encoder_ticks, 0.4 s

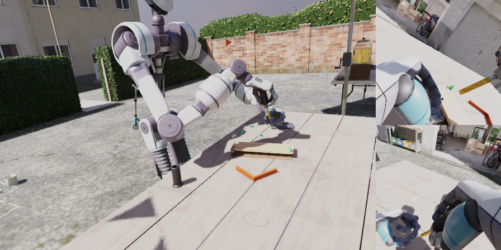R joints 40 11 -50 115 18 -85 57, 554 188 1021, -4 36 -93, 98 19 3, 25, tips 23 36 153, 34 79 153, 9 82 153. L joints 10 57 -32 97 140 -21 -19, 566 257 870, 7 -92 -38, -100 -8 1, 0, tips 24 -51 133, 28 -66 135, 9 -56 80. Torso joints 567. Base. Camera 1056 -1065 1352, -61 73 -31, 78 61 -11
2499,2170,1482,3362,2249,1081,2694,25,23,36,153,34,79,153,9,82,153,2163,2695,1684,3151,3643,1812,1828,0,24,-51,133,28,-66,135,9,-56,80,567,0,0,2048

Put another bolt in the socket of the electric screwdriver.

2499,2166,1478,3358,2242,1083,2695,9,25,61,145,32,69,150,8,69,147,2146,2691,1694,3167,3647,1847,1832,0,25,-54,131,29,-62,133,9,-56,80,568,0,0,2048
